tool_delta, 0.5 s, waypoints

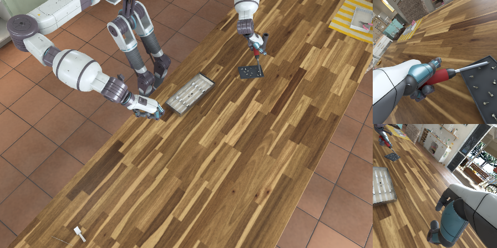R -169 1185 745, 0 100 0, 100 0 -8, 17, tips 25 32 133, 26 85 135, 9 55 93. L 412 1432 1399, -18 98 8, -93 -15 -33, 0, tips 83 -118 98, 32 -40 87, 8 -40 76. Base. Camera 1469, 0 86 51, 100 0 0

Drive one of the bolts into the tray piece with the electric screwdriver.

R500500500t500500500i500500500m500499500 L507502501501501499500t500501501i500498493m499493493 B500499500
